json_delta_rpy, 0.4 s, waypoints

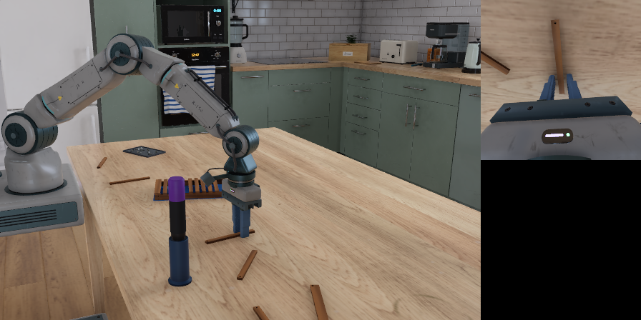R 509 -418 13, 0 0 -100, -14 99 0, 23. Base. Camera 53 -1487 513, 38 89 -27, 92 -39 0

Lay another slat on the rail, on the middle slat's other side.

{"arm": {"position": {"x": -0.1, "y": -0.1, "z": 2.1}, "rotation": {"roll": 0.0, "pitch": -0.1, "yaw": 0.0}}}
